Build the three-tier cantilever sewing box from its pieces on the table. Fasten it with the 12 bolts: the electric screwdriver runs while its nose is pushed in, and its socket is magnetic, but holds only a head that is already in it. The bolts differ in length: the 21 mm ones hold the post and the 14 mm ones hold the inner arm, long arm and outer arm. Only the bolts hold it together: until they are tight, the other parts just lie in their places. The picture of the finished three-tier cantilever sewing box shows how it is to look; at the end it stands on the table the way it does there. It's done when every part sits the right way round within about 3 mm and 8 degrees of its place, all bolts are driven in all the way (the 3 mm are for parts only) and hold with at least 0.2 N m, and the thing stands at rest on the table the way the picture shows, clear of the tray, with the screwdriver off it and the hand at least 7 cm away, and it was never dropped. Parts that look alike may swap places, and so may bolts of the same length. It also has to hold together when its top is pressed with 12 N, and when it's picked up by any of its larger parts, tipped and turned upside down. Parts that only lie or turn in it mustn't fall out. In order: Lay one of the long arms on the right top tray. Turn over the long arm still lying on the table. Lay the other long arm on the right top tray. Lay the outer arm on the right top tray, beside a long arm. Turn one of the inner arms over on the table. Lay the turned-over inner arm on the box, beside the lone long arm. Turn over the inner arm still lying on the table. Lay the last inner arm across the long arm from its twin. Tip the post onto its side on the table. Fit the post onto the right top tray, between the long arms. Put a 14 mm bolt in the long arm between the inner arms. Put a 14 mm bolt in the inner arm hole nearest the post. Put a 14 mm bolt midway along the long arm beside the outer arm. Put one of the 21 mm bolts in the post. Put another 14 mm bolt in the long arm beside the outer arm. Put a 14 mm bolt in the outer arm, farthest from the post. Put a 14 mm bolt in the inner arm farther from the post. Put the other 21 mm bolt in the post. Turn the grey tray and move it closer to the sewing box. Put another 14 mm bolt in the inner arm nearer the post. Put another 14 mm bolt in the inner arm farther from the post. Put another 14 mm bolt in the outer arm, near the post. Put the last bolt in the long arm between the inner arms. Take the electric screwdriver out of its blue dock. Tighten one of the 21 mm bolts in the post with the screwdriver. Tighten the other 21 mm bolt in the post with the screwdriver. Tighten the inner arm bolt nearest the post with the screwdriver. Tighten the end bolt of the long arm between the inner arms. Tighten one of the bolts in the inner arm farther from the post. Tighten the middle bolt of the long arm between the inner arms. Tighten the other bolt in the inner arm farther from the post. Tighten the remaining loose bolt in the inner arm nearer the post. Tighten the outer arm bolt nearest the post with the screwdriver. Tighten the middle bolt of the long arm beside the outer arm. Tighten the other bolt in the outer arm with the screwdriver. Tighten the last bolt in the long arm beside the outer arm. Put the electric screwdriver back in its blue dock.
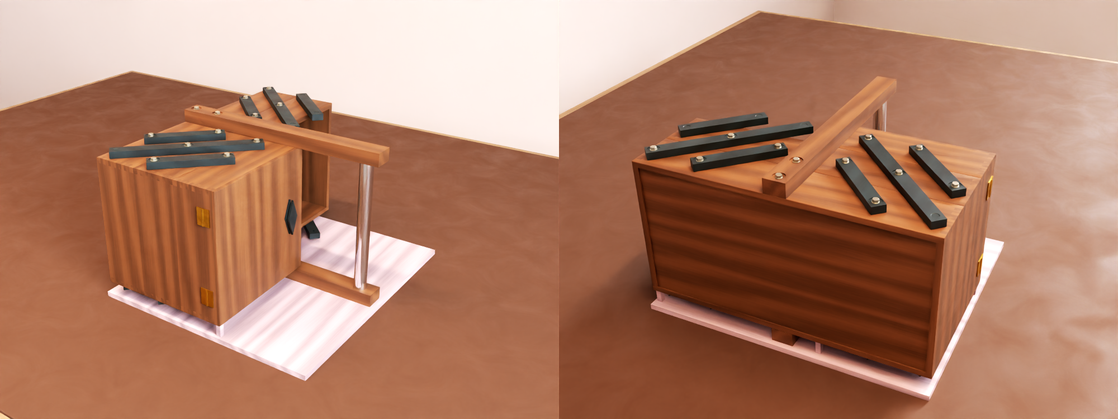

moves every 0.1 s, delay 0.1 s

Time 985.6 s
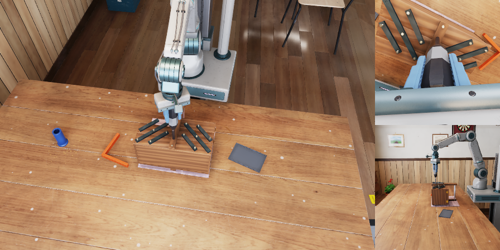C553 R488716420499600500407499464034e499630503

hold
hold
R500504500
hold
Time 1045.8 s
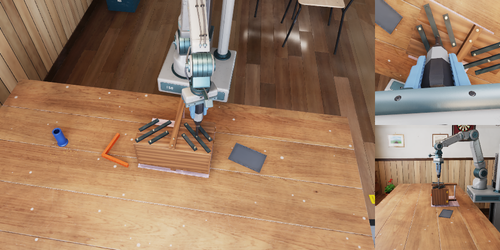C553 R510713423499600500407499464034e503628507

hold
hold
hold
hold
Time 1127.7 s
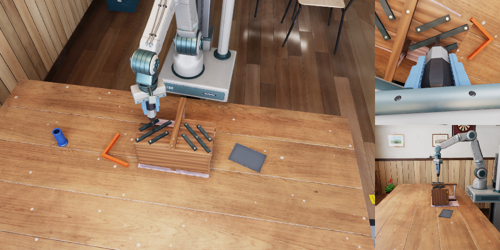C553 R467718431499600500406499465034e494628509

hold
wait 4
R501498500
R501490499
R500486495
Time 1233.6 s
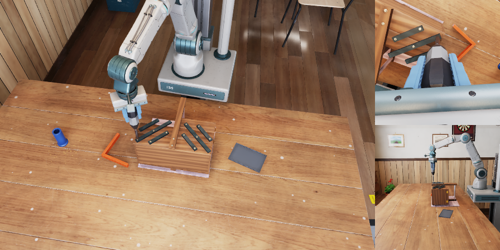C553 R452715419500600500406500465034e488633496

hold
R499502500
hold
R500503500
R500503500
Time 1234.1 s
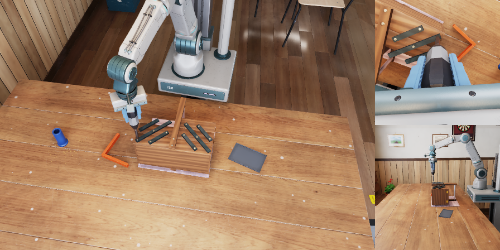C553 R452715419500600500406500465034e488634496

R500504500
R499504500
R500504500
R500505501
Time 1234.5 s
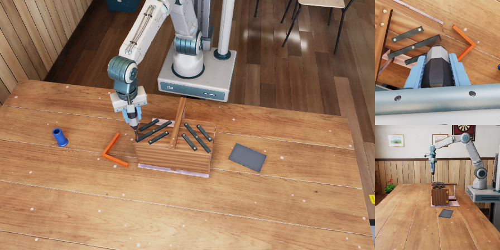C553 R452715419500600500406499465034e488633496

hold
R501505499
hold
R500504500
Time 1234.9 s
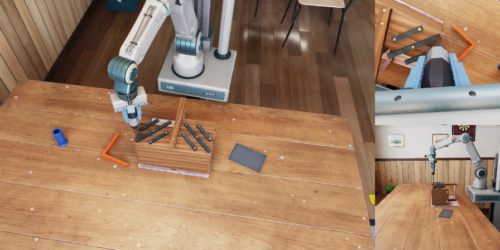C553 R452716419499600500406499465034e488634496

hold
hold
hold
R500504500
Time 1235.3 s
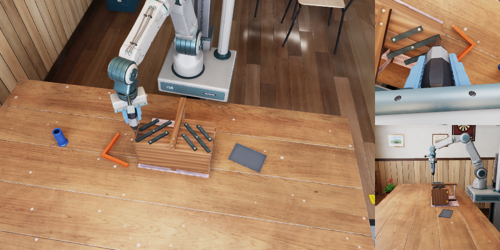C553 R452716419499600500406500465034e488634496

hold
hold
hold
hold
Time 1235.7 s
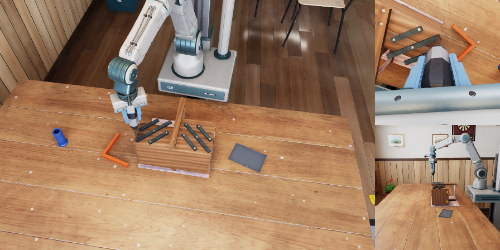C553 R452716419499600500406500465034e488634496

hold
hold
hold
R500504500
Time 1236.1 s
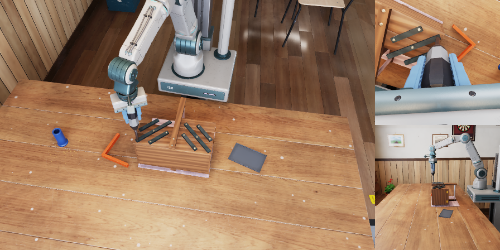C553 R452716419499600500406500465034e488634496

hold
hold
hold
hold
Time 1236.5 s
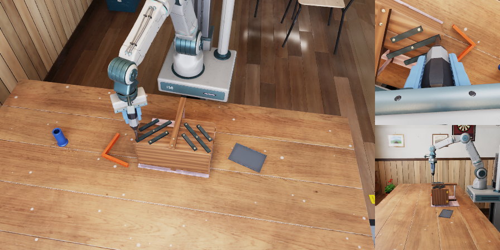C553 R452717419500600500406500465034e488634496

hold
R500504500
hold
hold
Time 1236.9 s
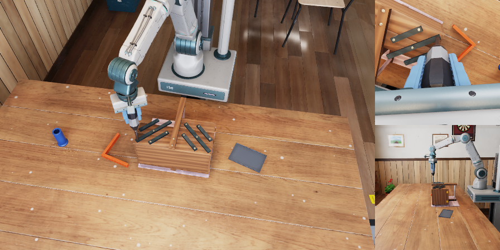C553 R452717419500600500406500465034e488634496

hold
hold
hold
hold
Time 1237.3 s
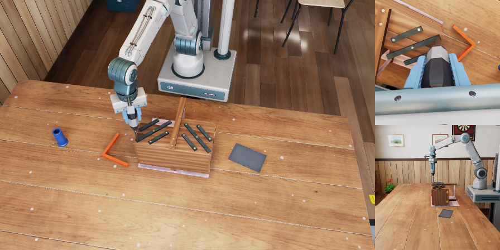C553 R452717419500600500406500465034e488634496

hold
hold
hold
R501504500
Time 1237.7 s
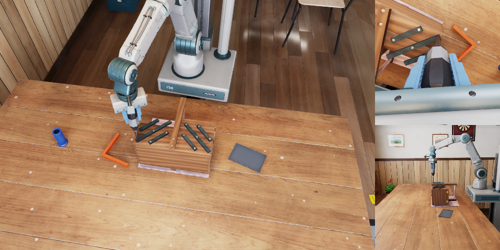C553 R452717419500600500406500465034e488634496

hold
hold
hold
R500504500
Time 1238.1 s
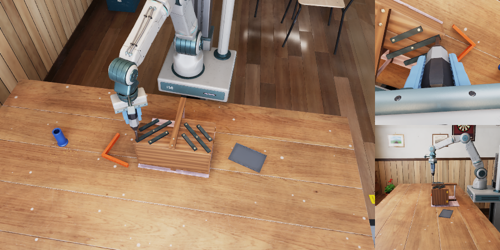C553 R452717419499600500406499465034e488634496

hold
hold
hold
hold
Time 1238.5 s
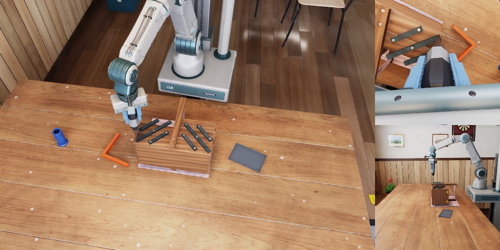C553 R452717419499600500406499465034e488634496

hold
hold
hold
R500504500
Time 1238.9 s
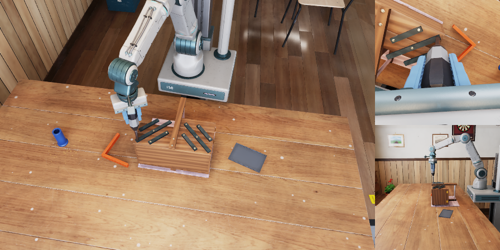C553 R452717419499600500406499465034e488634496

hold
R500504500
R500504500
hold
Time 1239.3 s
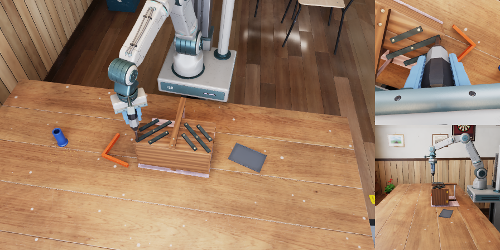C553 R452717419500600500406500465034e488634495

R500504500
hold
hold
hold
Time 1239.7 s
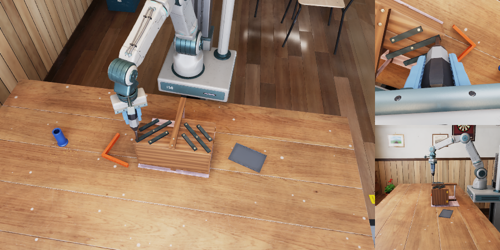C553 R452718419500600500406500465034e488634495

hold
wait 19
R500503500
R500497500
R500489500
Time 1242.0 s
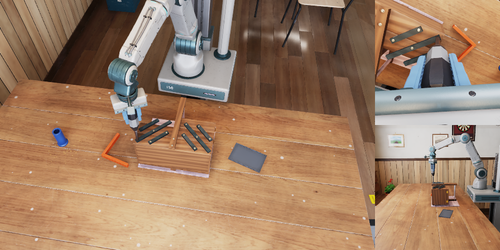C553 R452718419500600500406500465034e488634495

R499483501
R497478502500499500500
R485481505500496500500
R470487508500492500500
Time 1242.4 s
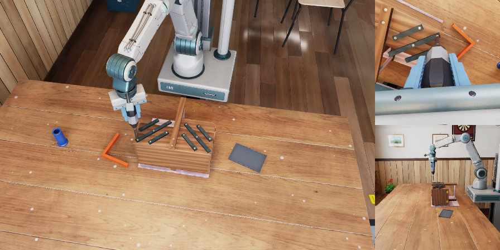C553 R451712420500600500407500464034e488633497

R457495513500488500500
R450500515500484500500
R447505516500483500500
R446507516500483501500
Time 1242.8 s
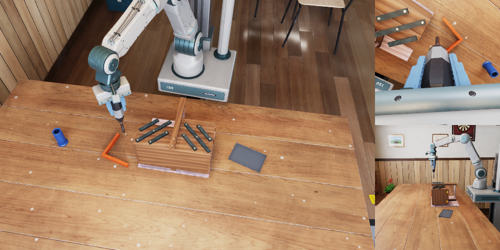C553 R434710425500600500415500447034e480635496

R447509516500483501500
R448510516500482500500
R448512515500482500500
R448513514500482500500
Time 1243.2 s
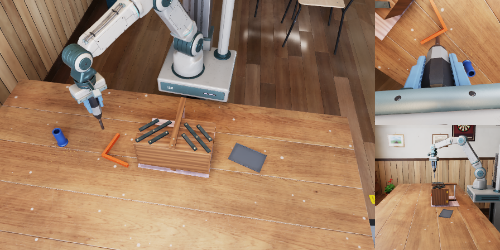C553 R412714431500600501430501428034e469640494

R449514515500483501500
R449515515500483501500
R448515516500483500500
R448515515500482500500
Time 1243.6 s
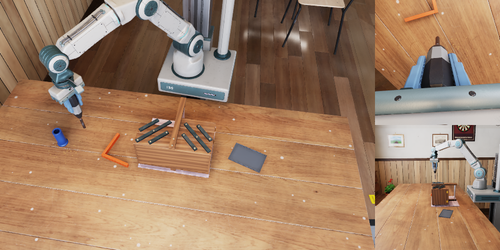C553 R394719436500600501447501415034e459646492

R450517515500483500500
R453518514499483500500
R457518514499485500500
R461516512500486501500
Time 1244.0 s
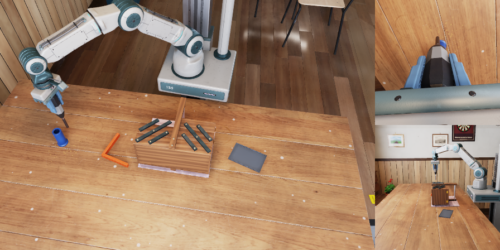C553 R373726442500600501469501405034e444657491

R469515509500491501500
R476514507500495501500
R484512505500498500500
R490509503500499500500
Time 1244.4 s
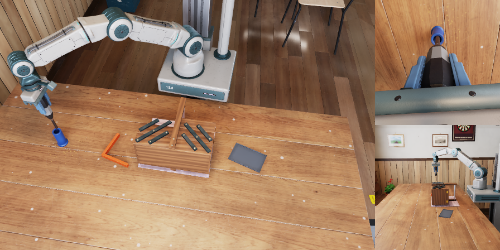C553 R359733446500600501483501402034e434668492

R496505501
hold
hold
hold
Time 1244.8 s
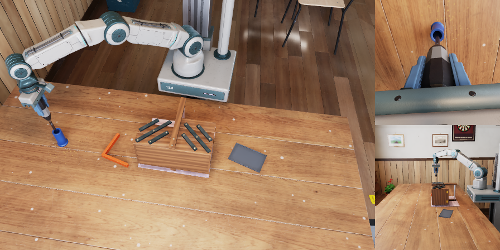C553 R357736446500600501484501401034e431671492

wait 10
R500500500
R501508500
R502519500
R503531500e501503495
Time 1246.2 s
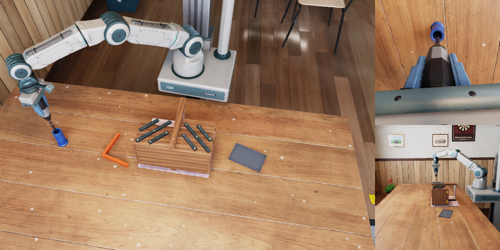C553 R357737446500600501484501401034e431671492

R502537500
R501536500
R500529500
R500520500
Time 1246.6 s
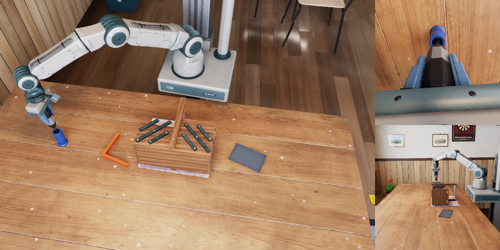C553 R357753446500600501484501401034e430674490

R500514500
R501511500
R501510500
R500506500
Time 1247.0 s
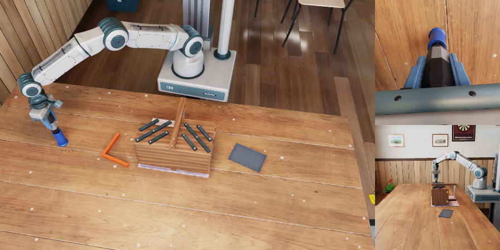C553 R357759446500600501484501401034e430676489

hold
R500499499
hold
hold
R500500499499500500518
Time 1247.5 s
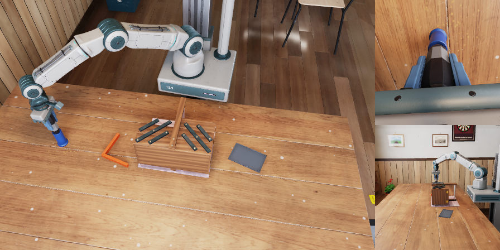C553 R357761447500600501484501401034e429677489

hold
hold
hold
hold
hold
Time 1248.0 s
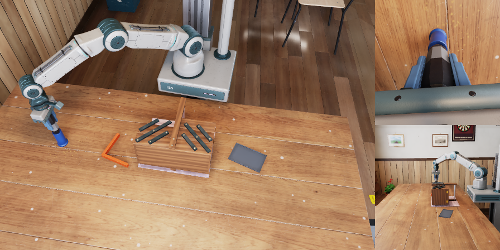C553 R357761446500600501484501401043e429677489

hold
hold
R500496500
R500486500
R500474500500500501506
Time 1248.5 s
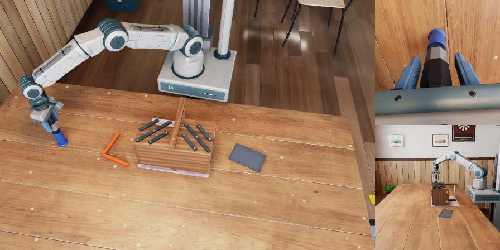C553 R357760446500600500484500401052e430676489

R500463501
R501458501
R500456500
R500460500500500499506
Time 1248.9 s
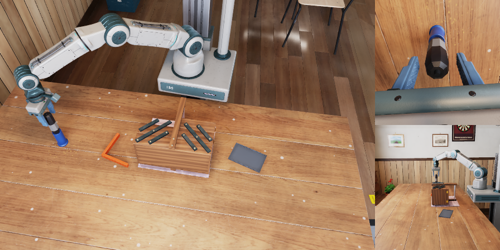C553 R357745446499600500484500401058e432670491

R500466500
R500473501
R500481500
R500488500
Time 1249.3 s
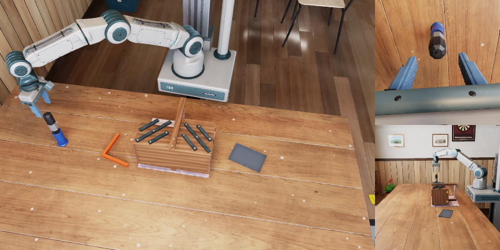C553 R357733446500600500484500401064e432670492

R500495500
hold
hold
hold
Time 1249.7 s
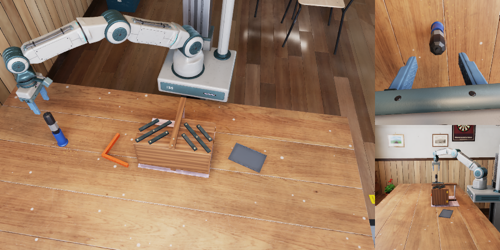C553 R357730446500600500484500401064e432670492

hold
hold
hold
hold
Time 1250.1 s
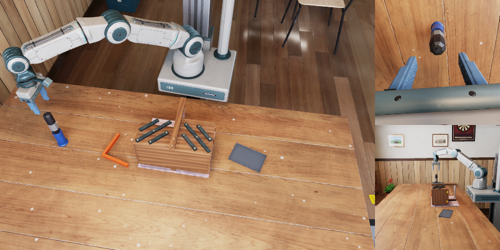C553 R357730446500600500484500401064e432670492

hold
hold
hold
hold
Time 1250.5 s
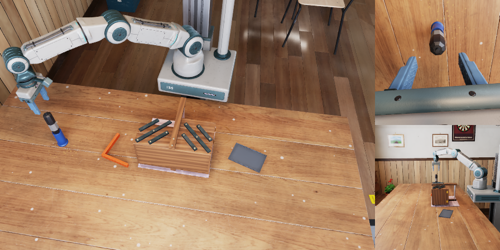C553 R357730446500600500484500401064e432670492

done
